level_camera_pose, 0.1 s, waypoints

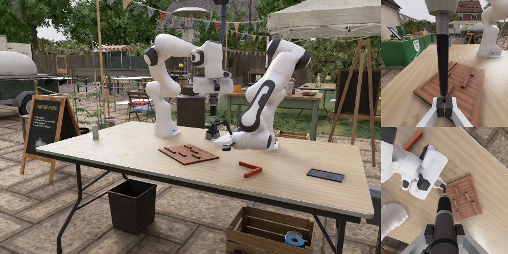R 115 177 1464, 1 100 -1, -99 1 -11, 30. L 127 389 1459, -89 9 44, 45 0 89, 2. Camera 511, 0 21 98, 100 0 0
R529544616501600499401501489030 L532597615411509544545500589002

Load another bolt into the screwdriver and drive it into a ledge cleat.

R529544616500600498401500489000 L532597615411510545545500589000
